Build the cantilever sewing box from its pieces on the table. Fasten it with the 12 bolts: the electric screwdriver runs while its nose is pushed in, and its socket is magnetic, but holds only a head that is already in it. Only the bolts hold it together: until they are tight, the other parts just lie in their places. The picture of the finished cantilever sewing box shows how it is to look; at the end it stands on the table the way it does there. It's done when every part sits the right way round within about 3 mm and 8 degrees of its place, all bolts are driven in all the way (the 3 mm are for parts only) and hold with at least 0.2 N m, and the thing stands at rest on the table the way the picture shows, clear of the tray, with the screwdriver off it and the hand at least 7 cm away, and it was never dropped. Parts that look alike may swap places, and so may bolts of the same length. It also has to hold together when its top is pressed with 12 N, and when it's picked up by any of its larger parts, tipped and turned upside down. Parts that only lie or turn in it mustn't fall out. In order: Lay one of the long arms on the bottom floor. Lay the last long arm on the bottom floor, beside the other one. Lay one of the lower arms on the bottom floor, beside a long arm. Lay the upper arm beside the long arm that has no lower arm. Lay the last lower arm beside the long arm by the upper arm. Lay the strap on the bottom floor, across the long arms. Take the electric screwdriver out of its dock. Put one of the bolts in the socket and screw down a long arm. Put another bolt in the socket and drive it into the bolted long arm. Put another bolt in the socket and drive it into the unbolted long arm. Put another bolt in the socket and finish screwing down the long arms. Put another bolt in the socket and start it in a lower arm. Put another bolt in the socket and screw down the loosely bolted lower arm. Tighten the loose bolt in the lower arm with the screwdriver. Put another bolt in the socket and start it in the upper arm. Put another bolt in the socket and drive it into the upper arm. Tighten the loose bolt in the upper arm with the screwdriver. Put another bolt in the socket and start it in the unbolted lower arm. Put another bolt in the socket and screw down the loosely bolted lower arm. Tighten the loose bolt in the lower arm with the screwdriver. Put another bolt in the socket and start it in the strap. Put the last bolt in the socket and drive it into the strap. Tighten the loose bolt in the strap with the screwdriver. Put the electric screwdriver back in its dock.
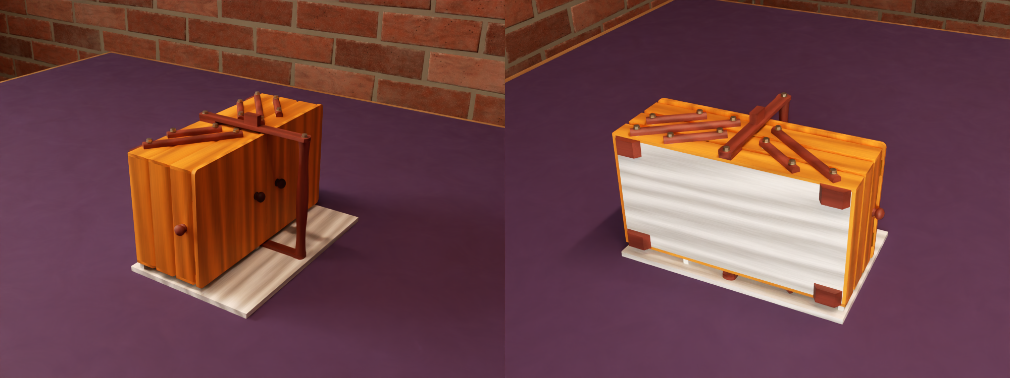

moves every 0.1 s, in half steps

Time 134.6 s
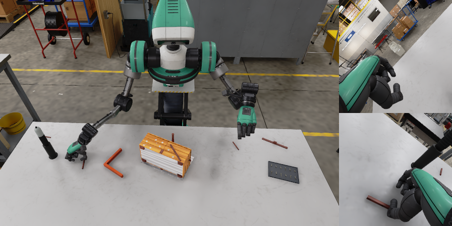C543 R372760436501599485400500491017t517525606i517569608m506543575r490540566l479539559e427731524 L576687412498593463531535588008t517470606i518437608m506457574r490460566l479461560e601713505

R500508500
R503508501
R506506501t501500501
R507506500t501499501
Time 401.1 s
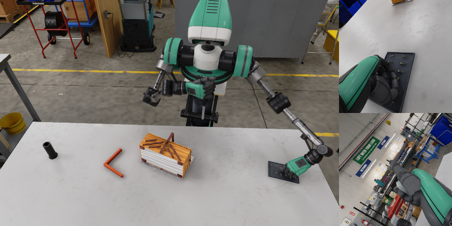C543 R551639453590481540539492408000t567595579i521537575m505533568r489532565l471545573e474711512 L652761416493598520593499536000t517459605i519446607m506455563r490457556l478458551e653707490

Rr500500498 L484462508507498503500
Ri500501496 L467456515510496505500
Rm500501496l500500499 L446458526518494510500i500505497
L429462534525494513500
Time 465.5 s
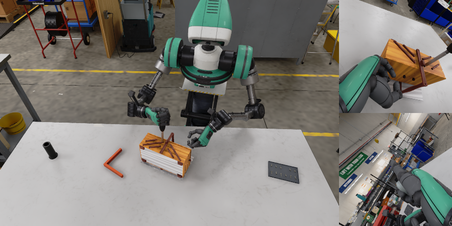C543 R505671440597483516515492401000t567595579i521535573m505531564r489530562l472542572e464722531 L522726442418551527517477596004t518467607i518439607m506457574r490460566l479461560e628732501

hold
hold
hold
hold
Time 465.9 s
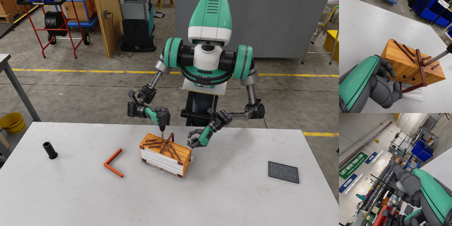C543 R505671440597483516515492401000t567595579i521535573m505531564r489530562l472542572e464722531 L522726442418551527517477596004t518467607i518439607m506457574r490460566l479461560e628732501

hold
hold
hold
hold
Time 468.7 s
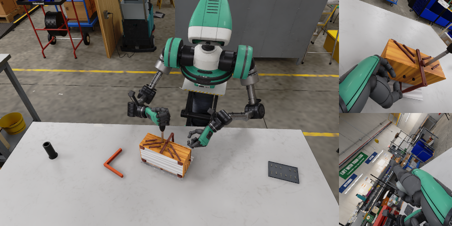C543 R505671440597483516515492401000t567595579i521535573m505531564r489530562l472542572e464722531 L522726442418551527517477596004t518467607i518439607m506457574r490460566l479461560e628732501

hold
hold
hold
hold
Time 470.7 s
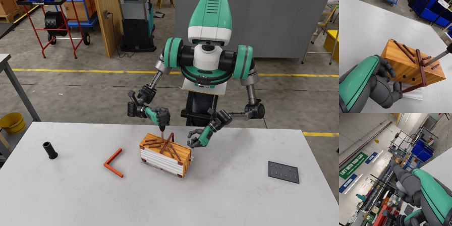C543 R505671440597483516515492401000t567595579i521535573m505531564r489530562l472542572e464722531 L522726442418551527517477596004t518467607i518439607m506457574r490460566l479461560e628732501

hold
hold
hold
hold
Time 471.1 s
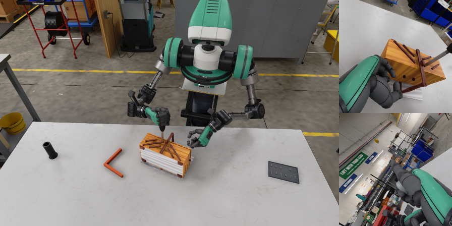C543 R505671440597483516515492401000t567595579i521535573m505531564r489530562l472542572e464722531 L522726442418551527517477596004t518467607i518439607m506457574r490460566l479461560e628732501

hold
hold
hold
hold
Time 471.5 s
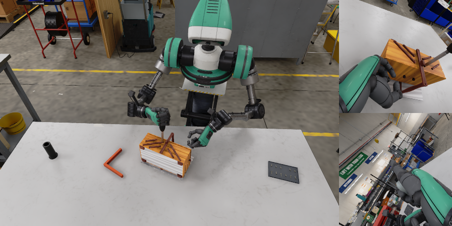C543 R505671440597483516515492401000t567595579i521535573m505531564r489530562l472542572e464722531 L522726442418551527517477596004t518467607i518439607m506457574r490460566l479461560e628732501

hold
hold
hold
hold
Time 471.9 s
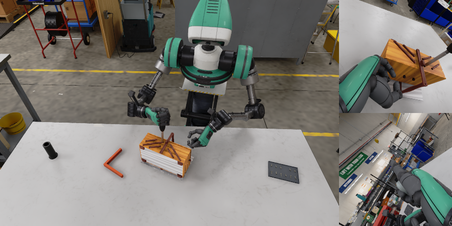C543 R505671440597483516515492401000t567595579i521535573m505531564r489530562l472542572e464722531 L522726442418551527517477596004t518467607i518439607m506457574r490460566l479461560e628732501

hold
hold
hold
hold
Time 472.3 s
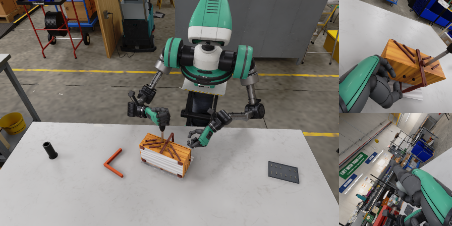C543 R505671440597483516515492401000t567595579i521535573m505531564r489530562l472542572e464722531 L522726442418551527517477596004t518467607i518439607m506457574r490460566l479461560e628732501

hold
hold
hold
hold
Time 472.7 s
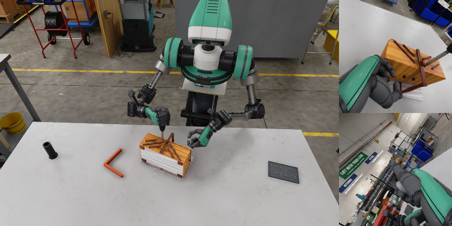C543 R505671440597483516515492401000t567595579i521535573m505531564r489530562l472542572e464722531 L522726442418551527517477596004t518467607i518439607m506457574r490460566l479461560e628732501

hold
hold
hold
hold
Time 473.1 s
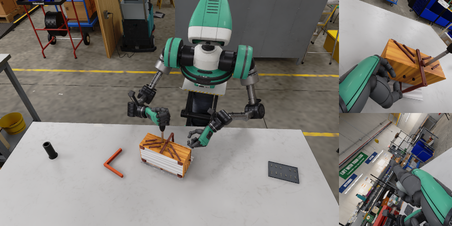C543 R505671440597483516515492401000t567595579i521535573m505531564r489530562l472542572e464722531 L522726442418551527517477596004t518467607i518439607m506457574r490460566l479461560e628732501

hold
hold
hold
L505502497499498498500
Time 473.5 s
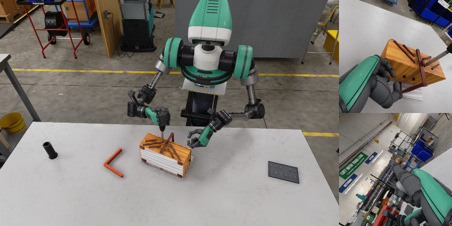C543 R505671440597483516515492401000t567595579i521535573m505531564r489530562l472542572e464722531 L522726442418551527517477596004t518467607i518439607m506457574r490460566l479461560e628732501

R499504498 L515502493498496497500
R500500500 L532504487499494494500t500499499i500501500
R500498500 L553506479498490489500t500496498i500503499m500500498r500500498l500500499
R500494500 L571510475497484483500t500494497i501506498m500500497r500500497l500500497
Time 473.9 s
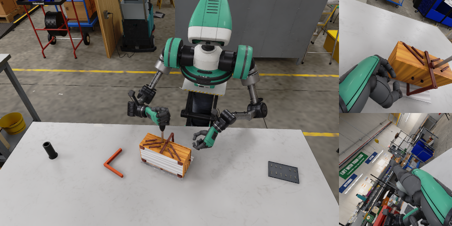C543 R505670440597483516515492401000t567595579i521534573m505531564r489530562l472542572e464722531 L531727439420556521509477597001t518465605i518440607m506457573r490460565l479461559e632731502

R500490500r500501496 L583510470496482482500t501491496i502508496m500500497r500500497
R500488500 L589510469496480482500t500494498i501506498m500500497r500500497l501500497
R500484500m500502494l500500497 L592510469496480482500t499504503i499497503m500500502r500500502l500500502
R502480503r500501496e490490499 L593510471496480482500t499506503m500500502r500500502l500500502e551474511
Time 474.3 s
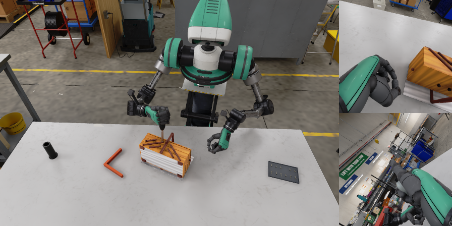C543 R505668440597482516515493401000t567595579i521534573m505531564r489530561l472541571e464721530 L550730432426567508492480598000t518461605i519444607m506457572r490460564l479461557e642728504

R505480504 L592510474497482480500i499496502
R520476506500498500500l500500497 L591510477497482480500t500502501m500500502r500500502l500500502
R547476511500494500500 L591512479499482479500
R573476519500488500500 L593512480500482481500l500500501
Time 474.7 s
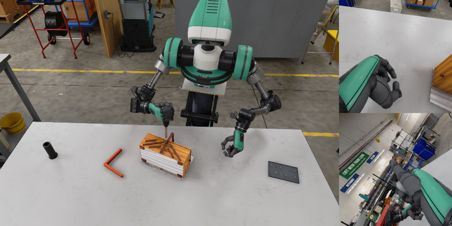C543 R511664442596481519518493402000t567595579i521534573m505531563r489530561l472541571e464720530 L569733427436576497477484596001t517465606i518441608m506457574r490460566l479461560e652723507

R587476524500486500500 L596512481500482481500
R593474525500486500500 L597512485500482481500
R591474526498486501500 L595512486500480481500
R590474524498486501500r500501496 L593512487500480481500
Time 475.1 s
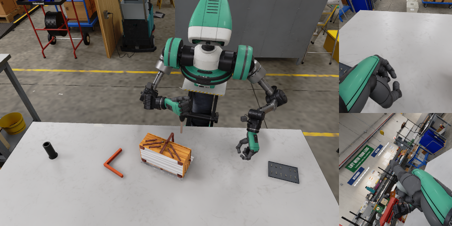C543 R530659448594481529528493404000t567595579i521534573m505531563r489530561l472541571e468721526 L590736423447584489462488592001t517465606i518441608m506457574r490460566l479461560e660718512

R592474523500486500500 L592514490502482480500
R589474523500486500500 L595516493503482482500e534470521
R583476524500488500500l500500497 L594518496503482482500
R564484517498492501500 L593520499503482482500
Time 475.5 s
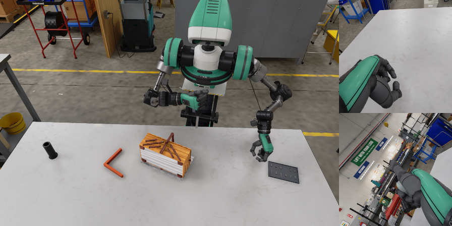C543 R548654453590480538537493407000t567595579i521534573m505531563r489530561l472541571e474720520 L610740421460590485449492586001t517465606i518441608m506457574r490460566l479461560e667712517

R540496511498494501500 L593522502506482482500
R517502504m500502494 L592524504506482482500
R504502502 L590524505506482482500
L590524505506482482500e514484522
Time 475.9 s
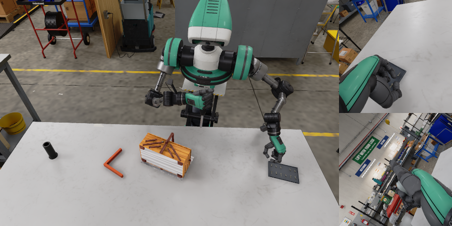C543 R551654453590480540539492408000t567595579i521534573m505531563r489530561l472541571e476720519 L630745422473595484438495578001t517465606i518441608m506457574r490460566l479461560e670709522

L592524504506482482500
R500498500 L585526504504484483500
L570530506503486486500
L547532504504490491500
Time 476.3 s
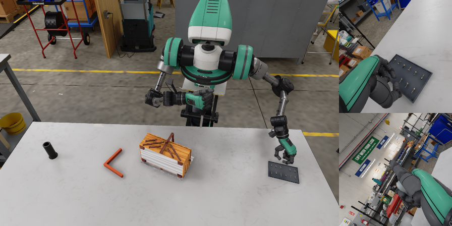C543 R551654453590480540539492408000t567595579i521534573m505531563r489530561l472541571e476720519 L645750423483597485430499572001t517465606i518441608m506457574r490460566l479461560e672708526

L522532501
L504522500
L498510501
hold
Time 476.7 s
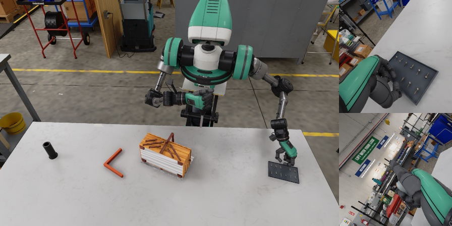C543 R551654453590480540539492408000t567595579i521534573m505531563r489530561l472541571e476720519 L648755423485598486429500570001t517465606i518441608m506457574r490460566l479461560e671709527

hold
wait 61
L500502500
L498510497499498498500
L496520493499496498500e496502490
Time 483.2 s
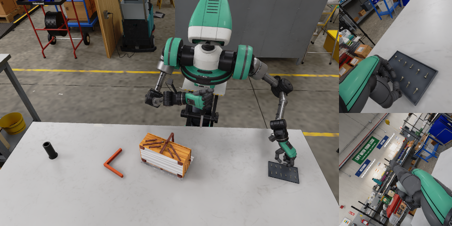C543 R551654453590480540539492408000t567595579i521534573m505531563r489530561l472541571e476720519 L647756423486598485428500570001t517465606i518441608m506457574r490460566l479461560e671709526

L496526490500494500500
Rr500501496 L495528489500492500500
L496524493
L498514497
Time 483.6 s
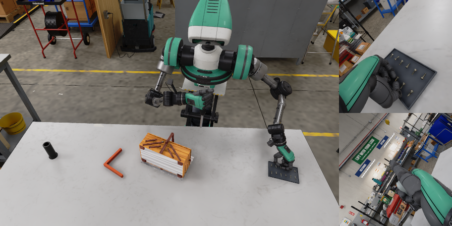C543 R551654453590480540539492408000t567595579i521534573m505531563r489530561l472541571e476720519 L647761421487598485426501567000t517464606i518441608m506457574r490460566l479461560e669711524

L500508500
hold
hold
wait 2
Li500500501
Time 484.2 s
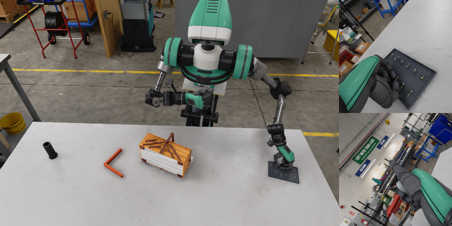C543 R551654454590480540539492408000t567595579i521534573m505531563r489530561l472541571e476720520 L647761421487598484426501567000t517464606i518441607m506457574r490460566l479461560e669711524

Lt500501501
Lt500498499i500502499m500500499r500500499l500500499
Lt501496498i501504498m500500497r500500497l501500497
hold
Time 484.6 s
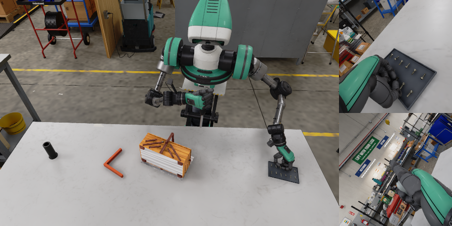C543 R551654453590480540539492408000t567595579i521534573m505531563r489530561l472541571e476720519 L647761420487598484426501567000t518462604i519444606m507457572r490460564l479461558e669711524

Lm500500497r500500497l501499497
Lt500498500m500500497r500500497l501500497
Li500501500m500500497r500500497
Lm500500497r500500497l500500498
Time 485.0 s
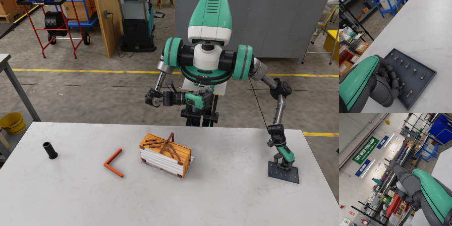C543 R551654453590480540539492408000t567595579i521534573m505531563r489530561l472541571e476720519 L647762420487598484426501567000t519460604i519446605m507457568r491460561l480461555e669711523

Lt499499500i500501500m500500497r500500497l500500498
Li500502500m500500497l500500498
Lm500500497r499499498l500499498
Lt500498500m500499498
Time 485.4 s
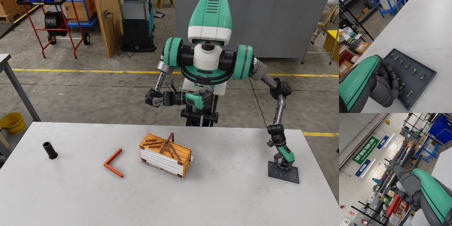C543 R551654453590480540539492408000t567595579i521534573m505531563r489530561l472541571e476720519 L647761420487598484426501567000t518460604i519446606m507457564r490459558l479460552e669711524

Lm500499498r500499498
Lr500499499l500499499
Lm500499499
Lr500499499
Lr500499499
Lr500499499
Lr499499499
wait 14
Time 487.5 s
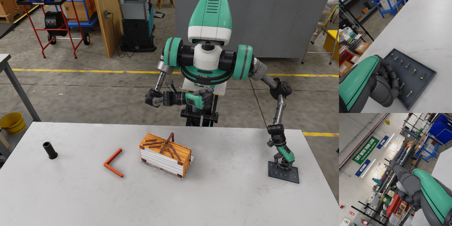C543 R551654453590480540539492408000t567595579i521534573m505531563r489530561l472541571e476720519 L647761420487598484426501567000t519460604i519446606m507455563r490457556l478459551e669711524

Li500503499
Rm500502495 L500494504t500497499
Ri501501495m500502496r500501497l500500498 L499482503t500496499i501504499
L489466497496504505500
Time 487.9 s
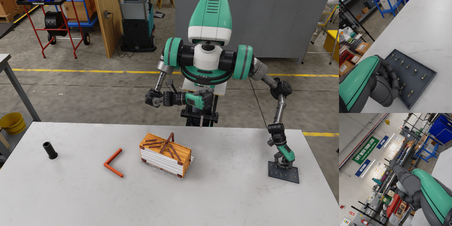C543 R551654453590480540539492408000t567595579i522534573m505531563r489530561l472541571e476720519 L647759421487598484426500567000t518460605i519446607m507455563r490457556l478459551e669711524

Rr500501498 L470456493494508509500t500495498i501504498
Ri500502496m500502496 L446456489491516515500i501505498
Rm500502497l500500498 L426460482487522520500e498504497
L416464479482524525500
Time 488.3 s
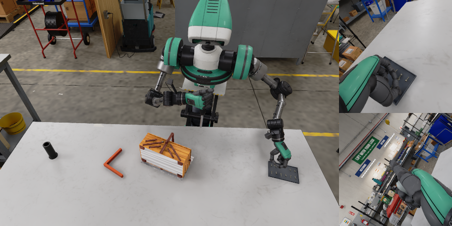C543 R551654453590480540539492408000t567595579i521535574m505531564r489530562l472541572e476720519 L634751417473594479435498576000t518460606i520447607m507455563r490457556l478459551e669711523

L414462478482526525500i500505497
L412464479482526525500
L411464477482526525500e489512486
L411468482484526527500
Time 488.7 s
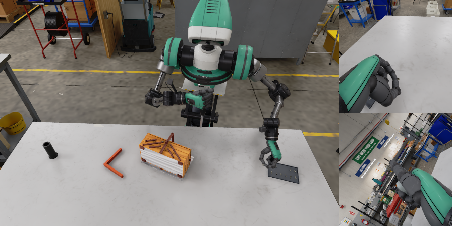C543 R551654453590480540539492408000t567595579i521535574m505531564r489530562l472541572e476720519 L615743412453585475450498587000t518460606i519447607m507455563r490457556l478459551e667714521

L412470486485528528500
L411472496487530532500
L408472503488530533500
L409474512489530535500
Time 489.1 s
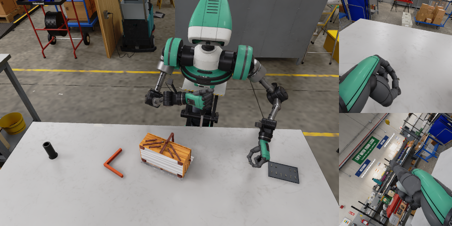C543 R551654453590480540539492408000t567595579i521535574m505531564r489530562l472541572e476720519 L595737412431570480469498595000t518460606i519447607m507455563r490457556l478459551e664717518

L408478519490530534500
L410480525493530535500
L412480529494530536500e491506489
L414480532496532540500
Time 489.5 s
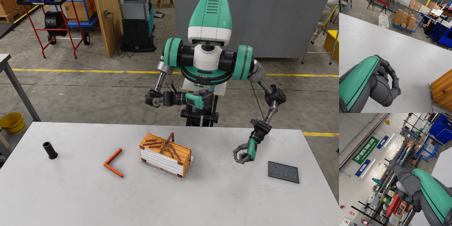C543 R551654453590480540539492408000t567595579i521535574m505531564r489530562l472541572e476720519 L575731417414550494491498600000t518460606i519447607m507455563r490457556l478459551e661719516

L414480536499534540500
R500504500500502500500 L417482541502536541500
R500514500500506500500 L420482549504538545500
R502524499499512503500 L427482557509540549500
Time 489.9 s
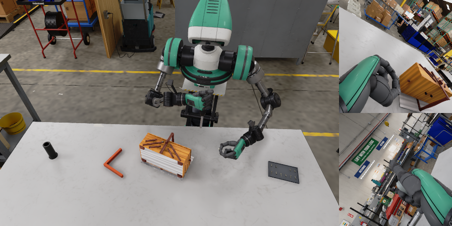C543 R551656453591480537536492407000t567595579i521535574m505531564r489530562l472541572e476721520 L558727427404521519518497598000t518459605i519447607m507455563r490457556l478459551e654724514

R502532499499516503500e487516529 L433480563512542549500
R501530497498516501500 L437482565513542548500
R501524497500512500500 L441482565513540544500
R502514499500508500500 L446486554511530533500t501495497
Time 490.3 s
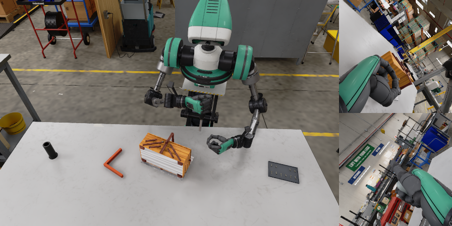C543 R552662452594480528527492404000t567595579i521535574m505531564r489530562l472541572e474724526 L545722441412488546546499589000t518459605i519447607m507455563r490457556l478459551e638735516

L452488541507518519500
L462492530502508508500
L471492522
L484496512
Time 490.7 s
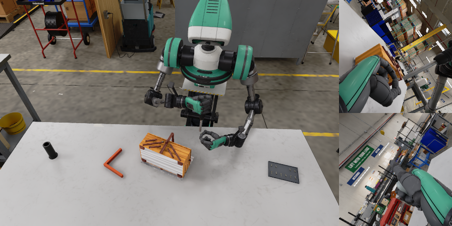C543 R552662452594480527526492404000t567595579i521535574m505531564r489530562l472541572e474725526 L538720447415482550551500586000t518459605i519447607m507455563r490457556l478459551e633737517

L493498504
hold
L500498500
hold
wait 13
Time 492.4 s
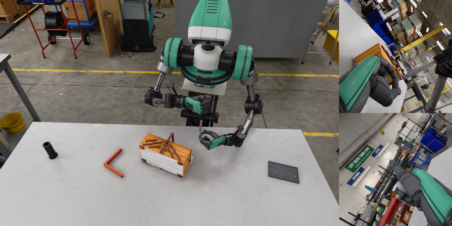C543 R552662452594480527526492404000t567595579i521535574m505531564r489530562l472541572e474725526 L538720447415482550551500586000t518459605i519447607m507455563r490457556l478459551e633737517

Lt502495498
hold
hold
hold
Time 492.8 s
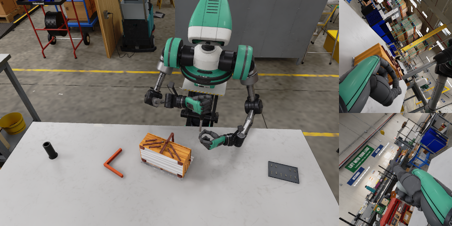C543 R552662452594480527526492404000t567595579i521535574m505531564r489530562l472541572e474725526 L538720447415482550551500586000t519459606i519447607m507455563r490457556l478459551e633737517

Lt500495497
hold
hold
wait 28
L498496504
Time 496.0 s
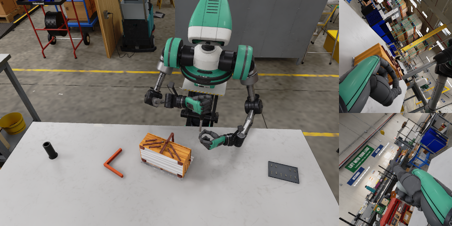C543 R552662452594480527526492404000t567595579i521535574m505531564r489530562l472541572e474725526 L538720447415482550551500586000t519459606i519447607m507455563r490457556l478459551e633737517

L494494506
L496494505499500498500
L499494503
hold
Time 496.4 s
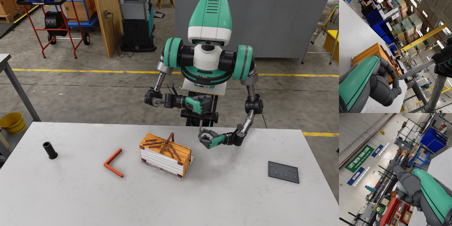C543 R552662452594480527526492404000t567595579i521535574m505531564r489530562l472541572e474725526 L537719448415483550551500586000t519459606i519447607m507455563r490457556l478459551e633737517

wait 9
Lt499495497
hold
hold
hold
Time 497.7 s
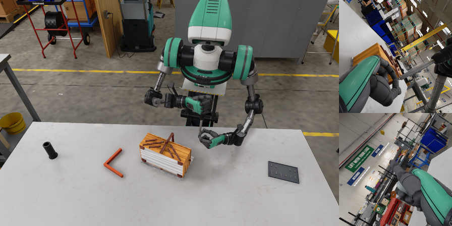C543 R552662452594480527526492404000t567595579i521535574m505531564r489530562l472541572e474725526 L537719448415483550551500586000t518459606i519447607m507455563r490457556l478459551e633737517

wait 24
Lt500495497
hold
hold
hold
hold
hold
hold
hold
hold
hold
hold
hold
hold
L498496501498496501500
L498494501497492502500
L498494501497490502500
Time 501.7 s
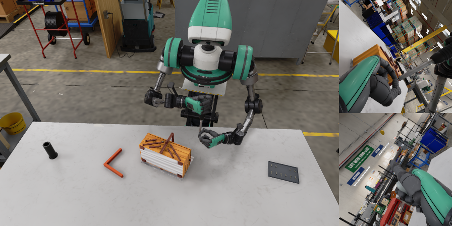C543 R552662452594480527526492404000t567595579i521535574m505531564r489530562l472541572e474725526 L537718448413483547548502588000t518459606i519447607m507455563r490457556l478459551e633738518

hold
L501496502
hold
hold
